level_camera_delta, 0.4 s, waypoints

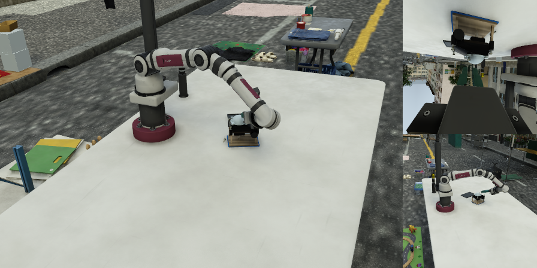R 138 645 1335, -18 38 91, -98 -2 -18, 11. Camera 1535, -2 47 88, 100 4 0

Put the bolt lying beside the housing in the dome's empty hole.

R473489506479495490500
